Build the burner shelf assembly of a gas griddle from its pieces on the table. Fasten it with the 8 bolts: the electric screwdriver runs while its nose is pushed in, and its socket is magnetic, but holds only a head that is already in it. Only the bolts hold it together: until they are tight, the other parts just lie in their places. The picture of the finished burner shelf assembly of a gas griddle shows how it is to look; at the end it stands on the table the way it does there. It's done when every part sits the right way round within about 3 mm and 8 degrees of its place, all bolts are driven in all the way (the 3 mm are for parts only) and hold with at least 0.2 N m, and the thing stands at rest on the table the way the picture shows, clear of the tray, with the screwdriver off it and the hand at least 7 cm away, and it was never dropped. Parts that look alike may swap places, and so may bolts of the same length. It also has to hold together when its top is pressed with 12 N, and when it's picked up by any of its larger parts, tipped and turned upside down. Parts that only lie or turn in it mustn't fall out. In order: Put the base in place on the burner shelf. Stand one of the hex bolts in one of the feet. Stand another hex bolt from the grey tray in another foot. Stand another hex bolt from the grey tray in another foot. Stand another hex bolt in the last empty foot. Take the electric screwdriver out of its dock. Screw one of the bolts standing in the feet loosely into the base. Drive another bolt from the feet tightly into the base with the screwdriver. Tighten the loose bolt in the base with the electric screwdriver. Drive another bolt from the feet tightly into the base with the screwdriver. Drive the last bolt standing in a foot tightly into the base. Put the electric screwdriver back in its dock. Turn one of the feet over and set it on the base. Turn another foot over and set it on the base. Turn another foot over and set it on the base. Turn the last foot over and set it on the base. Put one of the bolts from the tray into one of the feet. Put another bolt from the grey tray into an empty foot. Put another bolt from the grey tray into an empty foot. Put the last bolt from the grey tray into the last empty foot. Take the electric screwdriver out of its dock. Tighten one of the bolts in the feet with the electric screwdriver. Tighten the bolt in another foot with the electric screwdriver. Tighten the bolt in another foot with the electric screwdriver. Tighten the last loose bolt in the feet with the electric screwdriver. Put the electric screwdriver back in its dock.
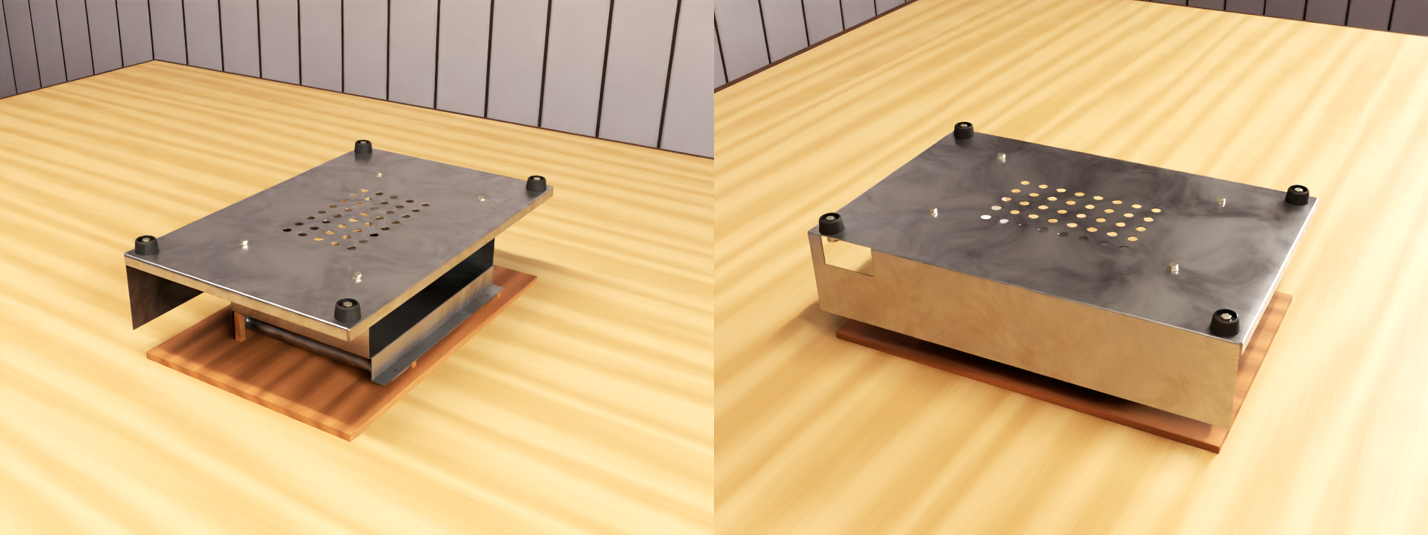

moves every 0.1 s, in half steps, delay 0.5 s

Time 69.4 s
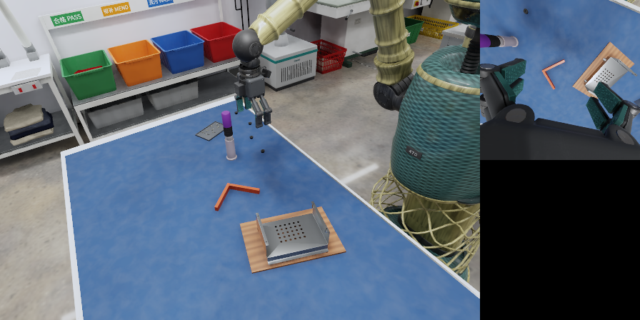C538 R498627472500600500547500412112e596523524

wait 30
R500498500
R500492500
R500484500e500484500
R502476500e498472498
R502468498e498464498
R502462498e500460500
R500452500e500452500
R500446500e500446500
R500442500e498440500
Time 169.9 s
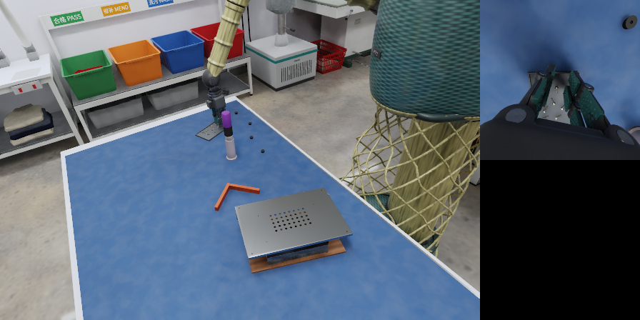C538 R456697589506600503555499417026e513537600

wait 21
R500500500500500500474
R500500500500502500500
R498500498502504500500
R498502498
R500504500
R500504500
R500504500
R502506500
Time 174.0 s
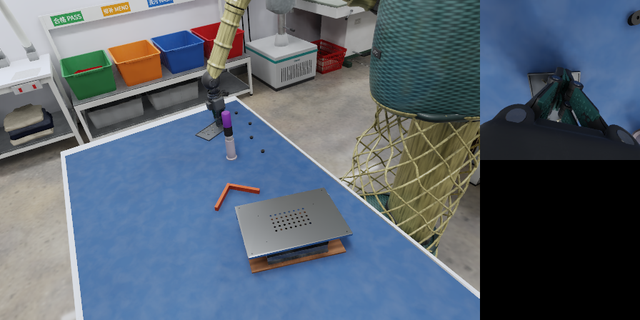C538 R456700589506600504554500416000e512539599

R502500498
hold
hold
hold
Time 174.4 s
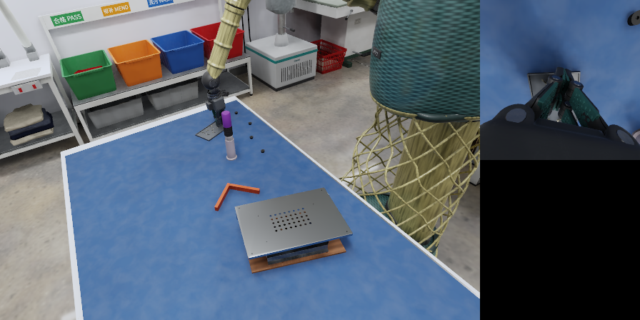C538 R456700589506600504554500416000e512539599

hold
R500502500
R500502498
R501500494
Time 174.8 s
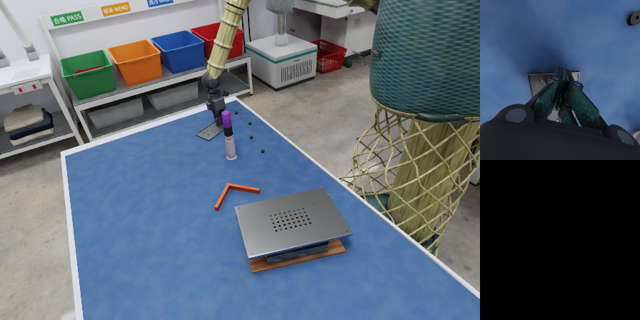C538 R456699589506600504554500416000e512538599

R501500492
R501502490
R499500488
R499500488
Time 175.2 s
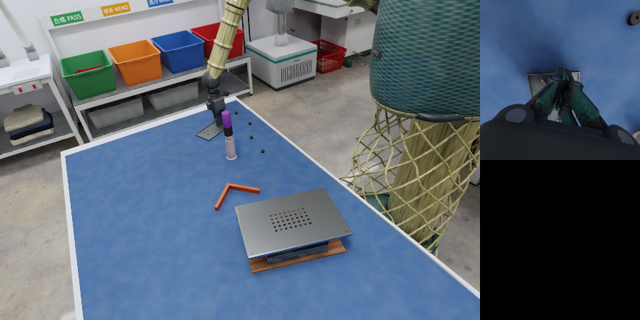C538 R456700589506600504554500416000e512539599

R501502488
R501502486
R501500486
R501500486
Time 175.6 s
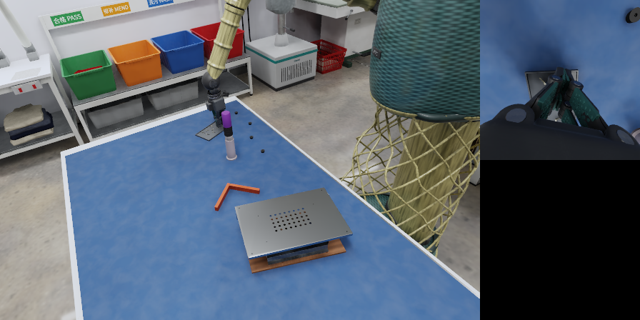C538 R456700588506600504554500416000e512538598

R499500486
R499500486
R501500490
hold
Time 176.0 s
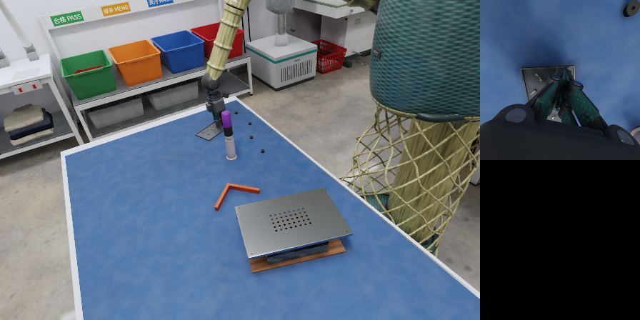C538 R456700585506600504554500416000e512539596

R500500500
hold
hold
hold
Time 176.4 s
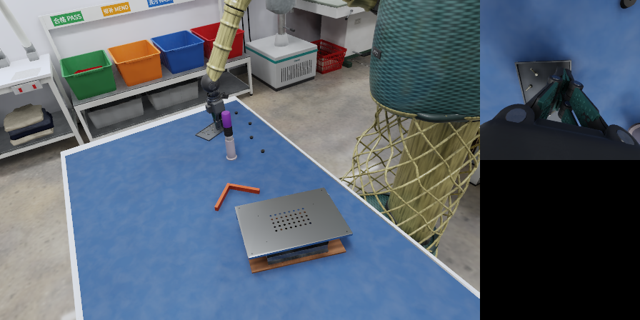C538 R456700582506600504554500416000e512539594

Re499498474
hold
hold
hold
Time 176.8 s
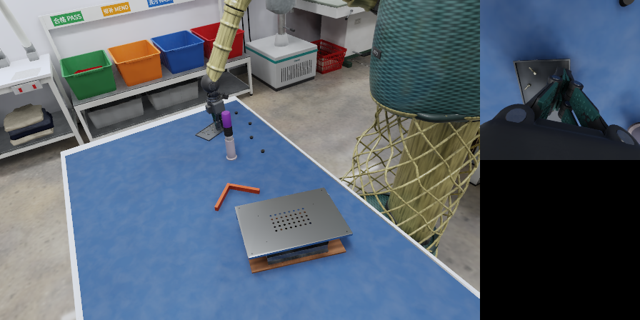C538 R456700582506600504554500416000e512539594

hold
hold
hold
hold
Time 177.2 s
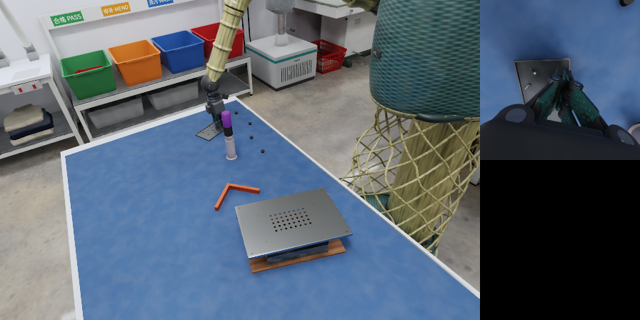C538 R456700582506600504554500416000e512538590

R500498498
R500494498
R500490500
R502490500
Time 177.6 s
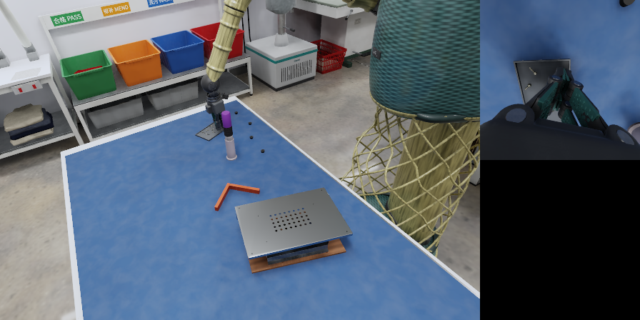C538 R456700582506600504554500416000e512538590

R500492500
R500492500500500500526
R507492507500504500500
R518494516500510500517
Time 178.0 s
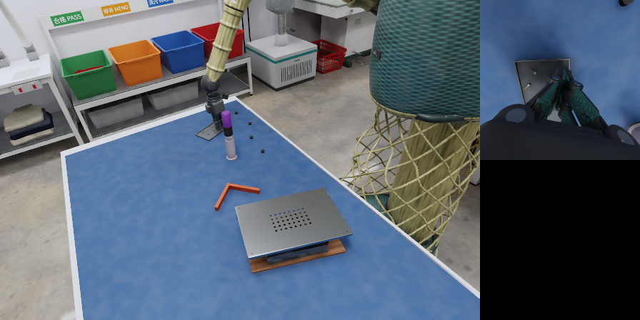C538 R456699582506600504554500416000e512538590

R525492526500512502500
R529492529500508502500
R525494528500504500500
R516494521
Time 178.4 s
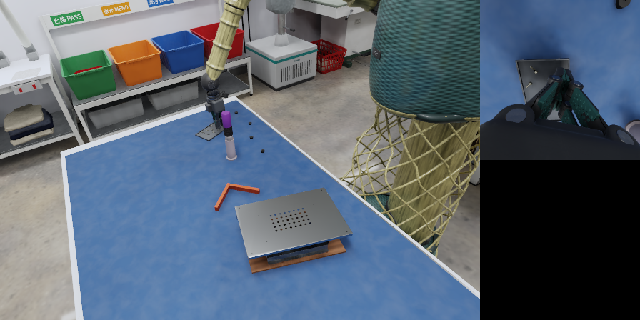C538 R456697582506600504554500416015e512536591

R509496511
hold
R502500500
hold
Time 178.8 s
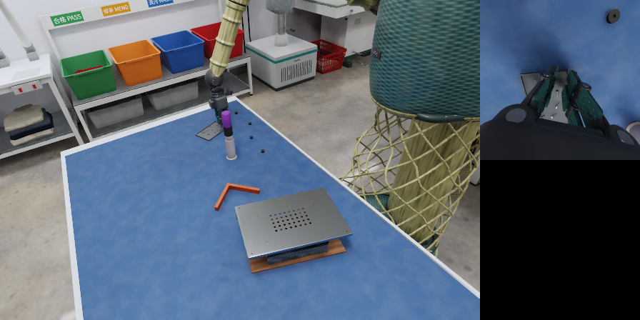C538 R461696587505600503548500412020e514533593

hold
hold
hold
R500502500
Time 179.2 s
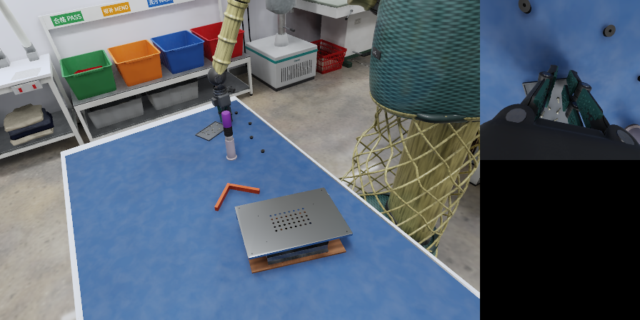C538 R463695590506600503547500412020e514531595

R500506500
R502510500
R502510500
R500510502
R500508502
R500506500
hold
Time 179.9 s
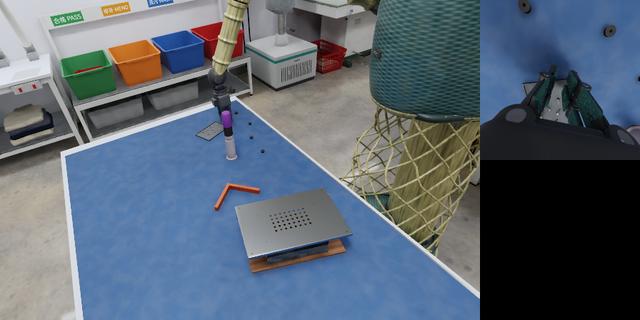C538 R463696590506600503547500412020e514532595

hold
R502500500500500500480
hold
hold
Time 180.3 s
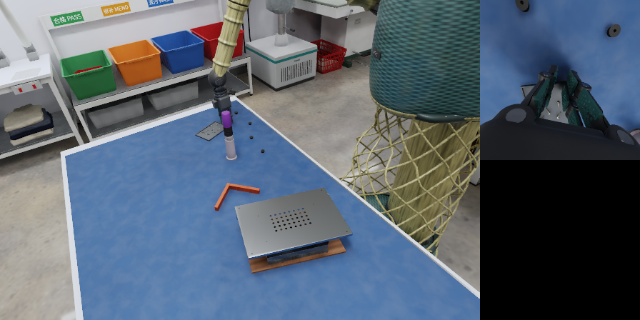C538 R463699590506600503547500412020e514534595

hold
hold
hold
hold
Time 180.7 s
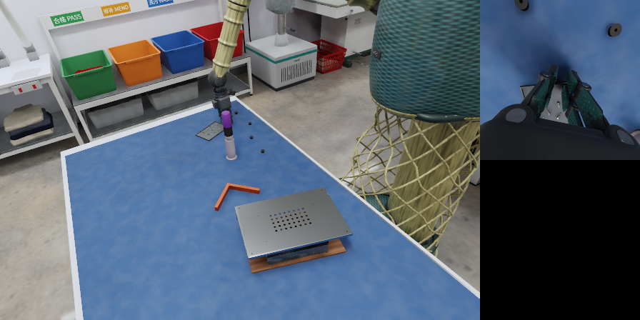C538 R463699590506600503547500412013e513534595

hold
hold
hold
hold
R500498498500500500520
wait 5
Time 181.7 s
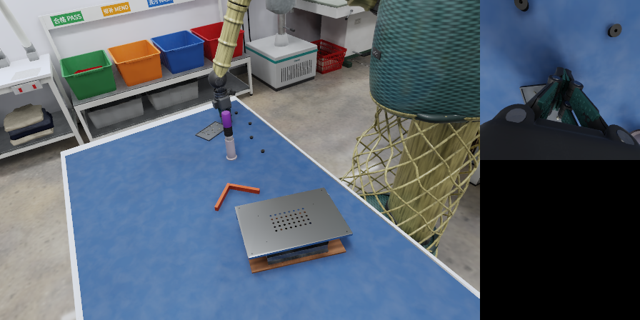C538 R463699590506600503547500412000e513534595

hold
hold
hold
hold
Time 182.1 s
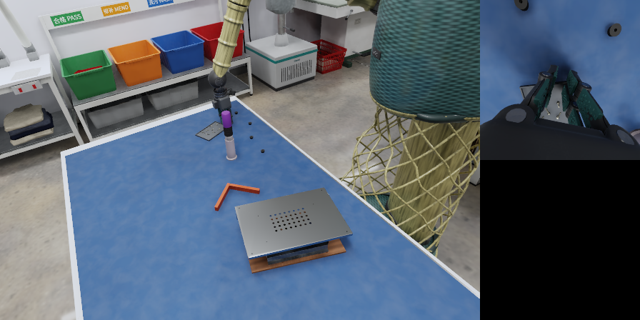C538 R463699590506600503547500412020e513534595

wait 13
R500494500
R500476500500502500500
R494458497500510502540
R477450490500536504540
R460454484500560504540
R448460481501574506540
R448466481501582506534
R446466481501582506500
R446472479500576504500
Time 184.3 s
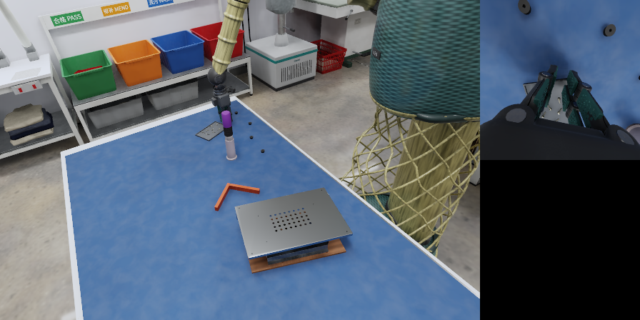C538 R462694590505600503544500410027e515530595

R450486481498558504500
R460506484498538504500
R479526492500518502500
R494532499
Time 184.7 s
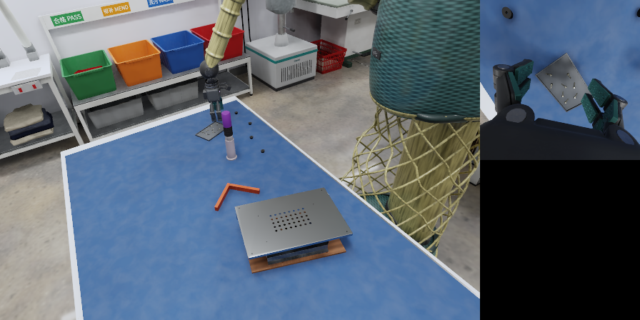C538 R452685586503600501492502400102e516526586

R500520500
R500504498
hold
R502500500
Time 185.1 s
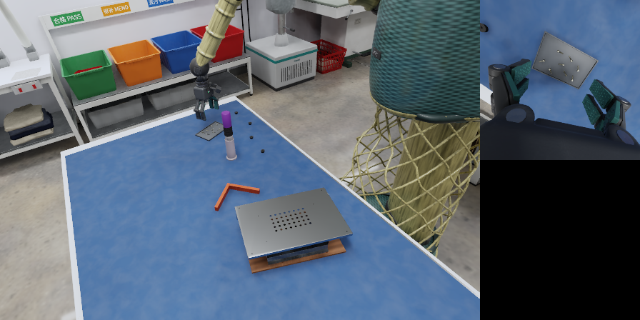C538 R442682582500600500449500414100e514529577

hold
hold
hold
hold
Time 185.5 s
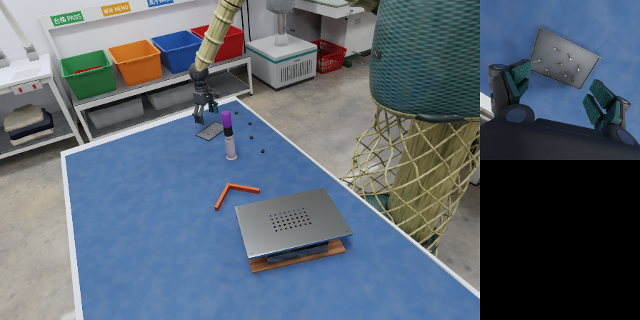C538 R441687582500600501447501415100e513533576

hold
hold
hold
hold
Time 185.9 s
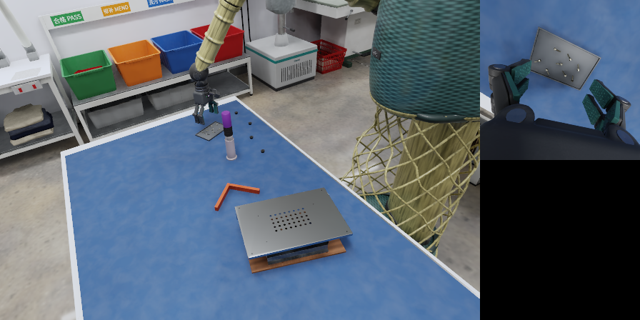C538 R441687582500600501447500415100e513533576

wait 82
R508496499500494500500
R522492498502480498500
R532490499504462496460
R536490502503442494460
R535492509503426492460
R535492511505418489460
R533494509505416487468
R531502507503416486500
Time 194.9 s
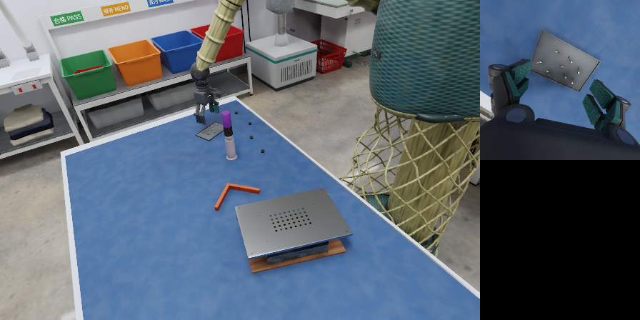C538 R443686582500600501453501412100e514531576

R525510506501418486500
R515520509501422486500
R507532507501434486500
R502544502499460490500
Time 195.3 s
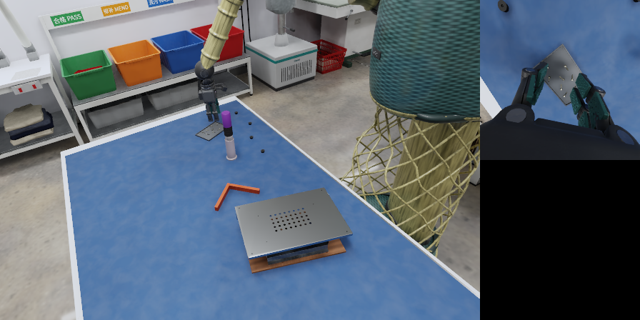C538 R451684583504600505505505400041e515527581

R500546500500480496500
R500536500
R502522498
R500508498
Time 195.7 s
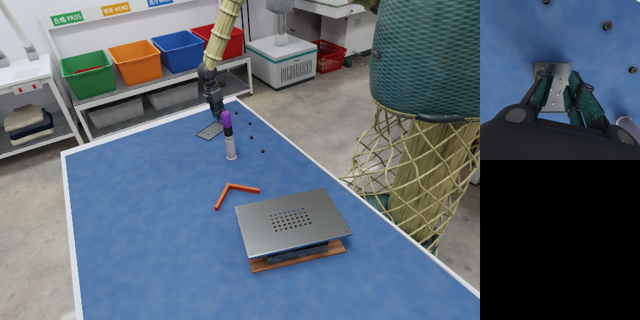C538 R456686585510599511563503422026e515528587

R500502498
hold
hold
hold
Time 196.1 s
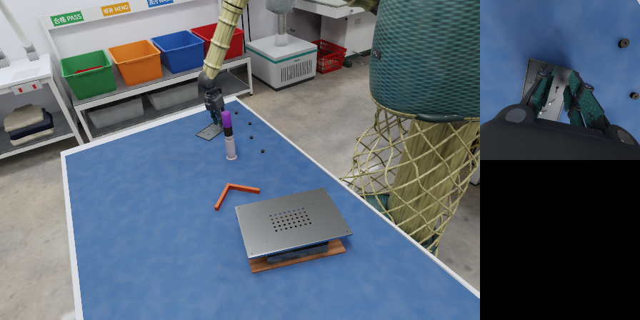C538 R456695586512598513578499437026e512537589

hold
hold
hold
hold
hold
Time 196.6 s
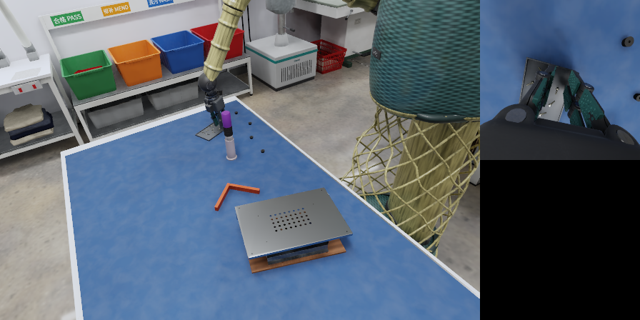C538 R456697585512598513577499437026e512538589

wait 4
R500500500500500500487
R502502500
R502504500
R504504498
R504504498
R502506500
R500506500
R500506500
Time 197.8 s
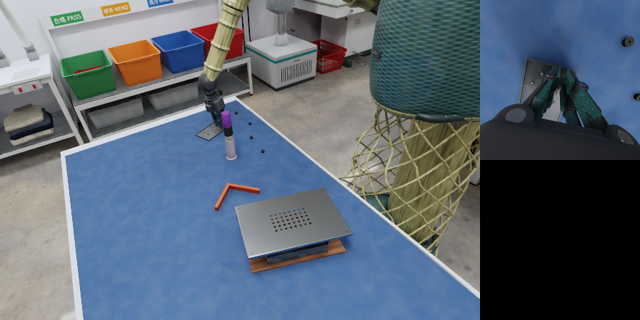C538 R456697585512598513577499436013e512538589

R500506498
R500506498
R500506500
R502506500
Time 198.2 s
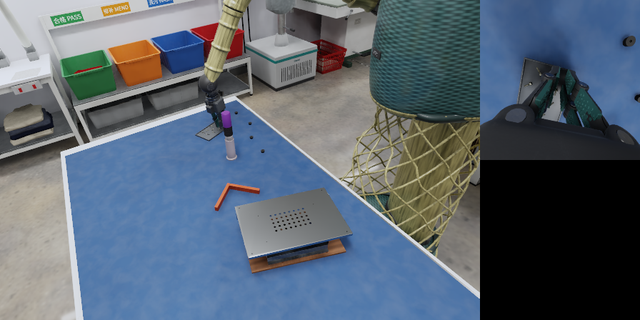C538 R456699585512598513577499436013e511539588

R502504500
R500500500
hold
hold
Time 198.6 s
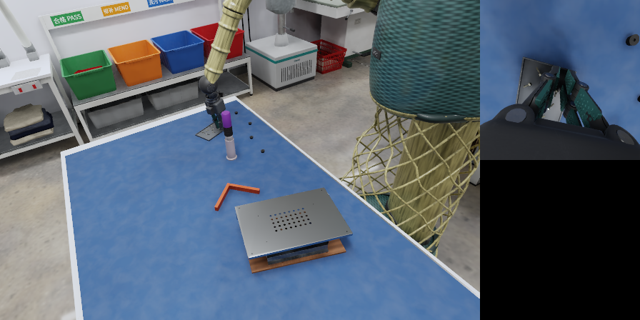C538 R456700585512598513577499436013e511540588

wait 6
R502498500
R502498500502498502496
hold
R500498498500500500500
hold
hold
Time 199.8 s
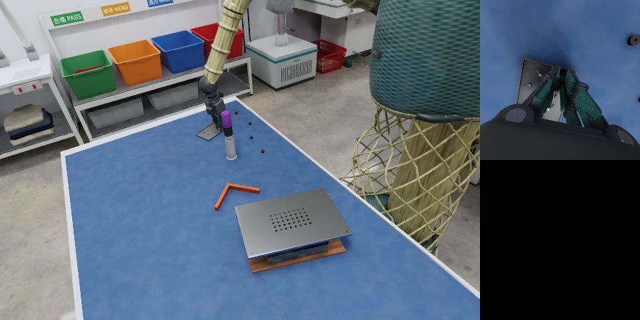C538 R456700585512598513577499437013e511540588

R500504500
R500504500500500500492
hold
hold
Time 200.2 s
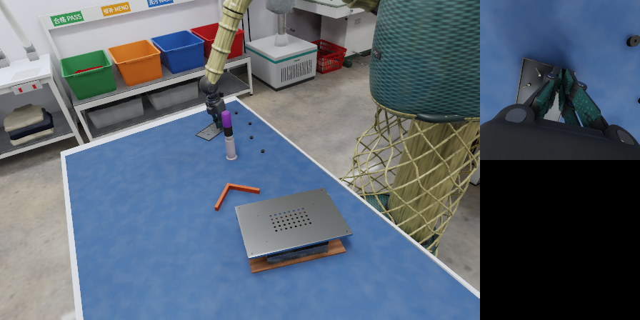C538 R457700585511598514578500437008e511540587

hold
hold
hold
hold
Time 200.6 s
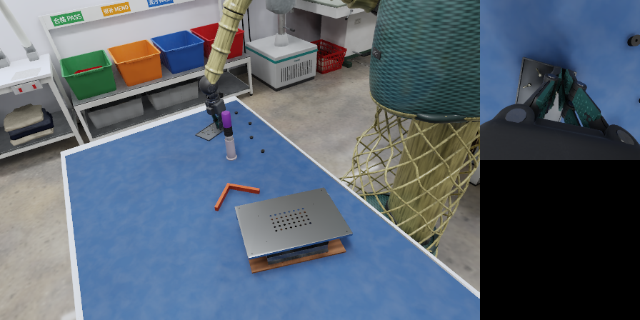C538 R456700585511598513578500437006e511540588

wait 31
R500486500
R500464500
R504442500494516497500
R510434499483538494500
R510438499477554488500
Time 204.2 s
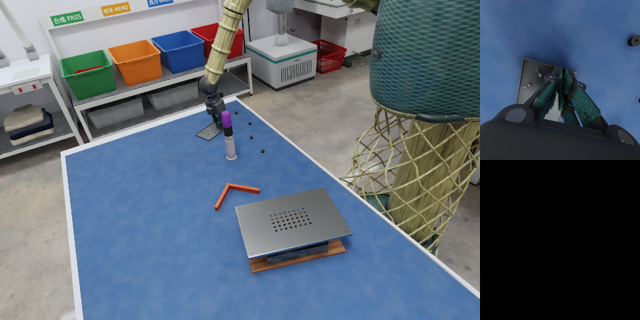C538 R456700585511599513578500437006e511540588

R510450501474564480500
R510458501473566474500
R512458501475566472500
R517458504477566468500
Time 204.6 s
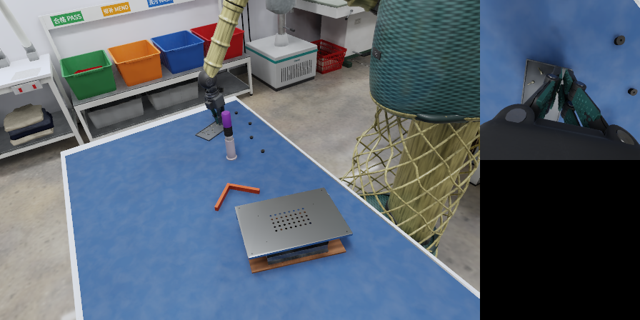C538 R457690585514599506569495427006e514532594

R521462510478564464500
R524472516480562460500
R524482518480558456500
R524498520481556452500
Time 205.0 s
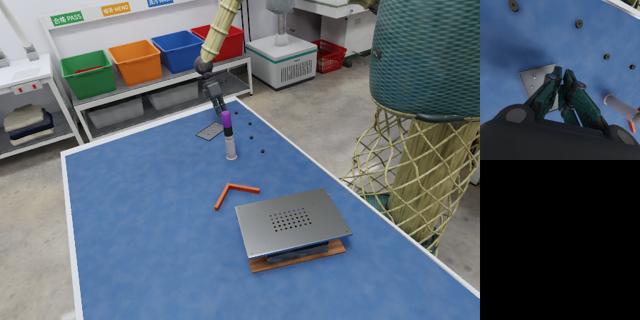C538 R459679585526594479525472407006e518531612

R522510520483552447500
R518520518484550443500
R514528517486546439500
R512534515486540439500
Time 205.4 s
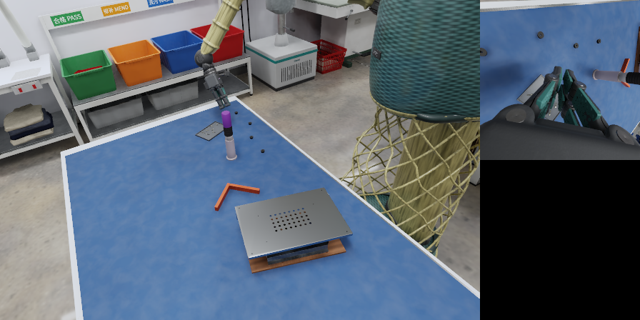C538 R464673588534582455478460411006e521533624

R510538515486536441500
R509546509489528449500
R510554503492518463500
R510550495496510478500
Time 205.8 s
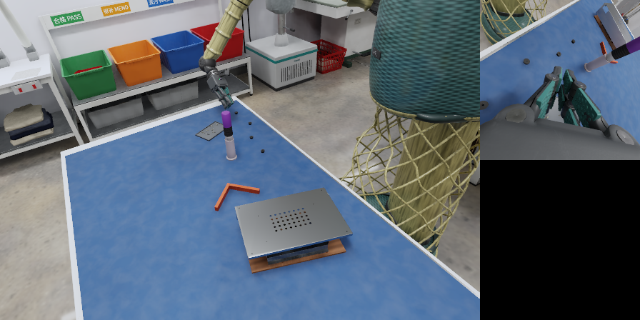C538 R468676592542557429428473436006e520550634

R507538493
R503520494
hold
hold
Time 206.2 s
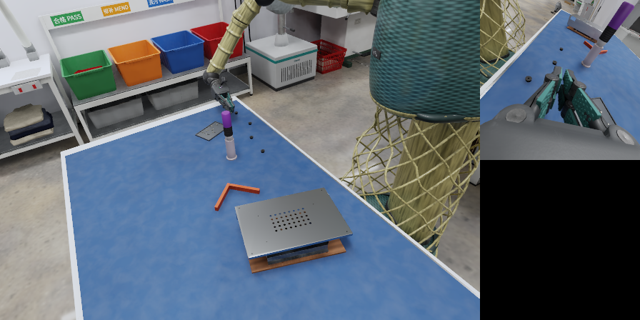C538 R470684595543537418412497453006e519566636

hold
hold
hold
hold
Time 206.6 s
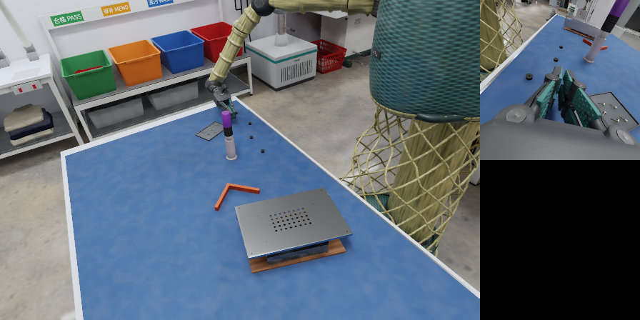C538 R471691594543533416411502455006e518576635

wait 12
R502500498
R514500497
R530498495
R546496494
R557496490
R559496490
R557498490
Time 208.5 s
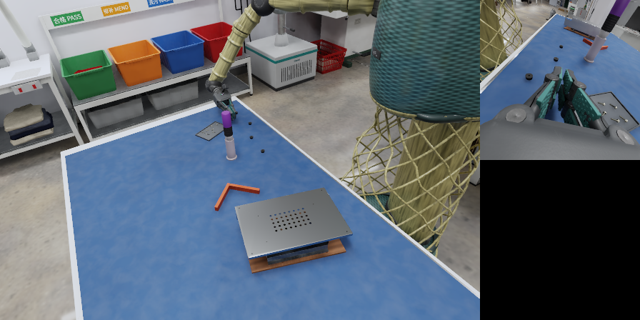C538 R471692593543533416411502455006e518576635

R547500491
R538504494
R524508496
R512512497
